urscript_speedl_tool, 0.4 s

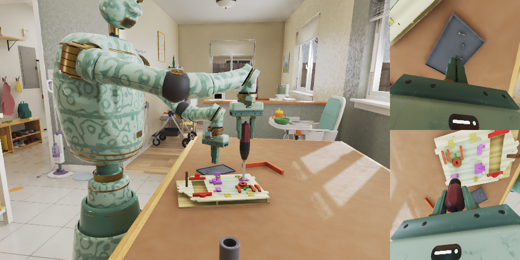R 184 207 908, 1 100 -1, -99 1 -12, 34. L 89 362 1083, 0 100 0, -79 0 62, 2. Base. Camera 410, 0 20 98, 100 0 0

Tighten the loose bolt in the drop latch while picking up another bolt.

speedl(in_tool([0.000, 0.000, 0.000, 0.00, 0.00, 0.00]), a=5) # right
rq_move(198) # right
speedl(in_tool([0.007, -0.005, -0.015, 0.02, -0.02, 0.11]), a=5) # left
rq_move(255) # left
set_base([0.000, 0.000, 0.000])
